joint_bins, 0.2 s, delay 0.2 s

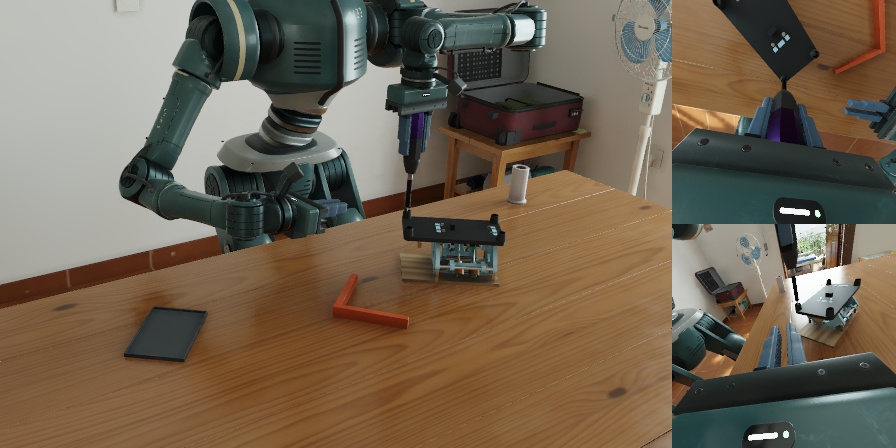R joints 6 34 -9 100 -64 85 -81, 364 -141 141, -12 98 -14, 99 12 0, 10. L joints 97 21 -89 108 -82 91 88, 377 20 237, 0 0 -100, 1 -100 0, 32. Torso joints 382. Base. Camera 1435 -905 688, -74 53 -40, 57 82 4

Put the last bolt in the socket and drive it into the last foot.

128 128 128 128 128 128 128 23 127 129 127 129 127 127 128 0 128 128 128 128
